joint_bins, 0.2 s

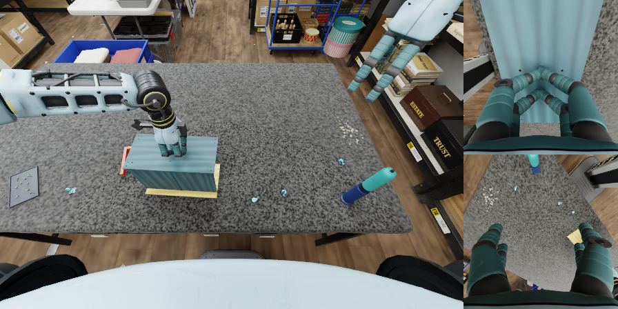R joints 113 59 -86 97 -75 112 86, 453 -293 1208, 0 0 -100, -70 71 0, 112, tips 19 -66 131, 19 66 131, -19 66 131, -19 -66 131. L joints 103 45 -117 110 -86 70 58, 437 167 958, -1 -1 -100, 100 -7 -1, 0, tips 19 7 129, 19 -6 129, -19 -5 129, -19 2 129. Torso joints 754. Base. Head 0 58. Camera 122 -1 1440, 53 0 -85, 0 -100 0

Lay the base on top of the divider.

128 128 128 128 128 128 128 255 128 128 128 128 128 128 128 128 128 128 128 128 128 128 128 128 128 128 128 0 128 128 128 129 128 128 128 128 128 128 128 128 128 128 128 128 128 128
